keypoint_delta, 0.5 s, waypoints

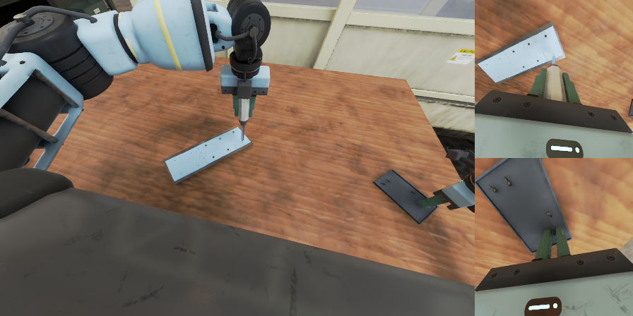R 561 467 133, 0 100 0, 95 0 32, 11. L 18 322 359, 0 100 0, 100 0 -6, 30. Base. Camera 1243, 0 85 53, 100 0 0

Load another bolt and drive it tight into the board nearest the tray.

R502501494 L500499500485500500515500499 B500500500
